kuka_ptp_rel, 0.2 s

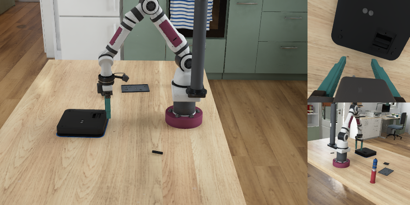R joints -16 29 118 -14 40 -3, 337 86 80, 0 -3 -100, 19 -98 3, 60. Camera 144 1802 893, 0 -91 -41, -100 0 1

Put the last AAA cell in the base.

PTP_REL {A1 -7.43, A2 -1.56, A3 3.83, A4 -0.78, A5 -1.53, A6 0.75}
